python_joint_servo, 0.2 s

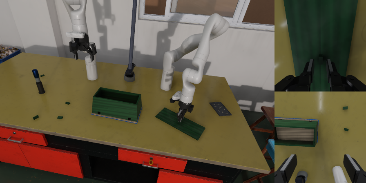R joints -3 22 -38 69 13 94 148, 473 -172 391, 0 0 -100, 0 -100 0, 85. L joints -43 45 -42 110 44 42 93, 464 438 51, 0 0 -100, -88 47 0, 24. Camera 1310 262 809, -81 -11 -58, -17 98 5
right.servo_j([-0.054, 0.380, -0.669, 1.203, 0.233, 1.633, 2.578])
right.gripper.move(0.085)
left.servo_j([-0.747, 0.779, -0.731, 1.926, 0.770, 0.742, 1.626])
left.gripper.move(0.024)

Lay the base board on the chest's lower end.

left.servo_j([-0.745, 0.805, -0.726, 1.938, 0.815, 0.720, 1.589])
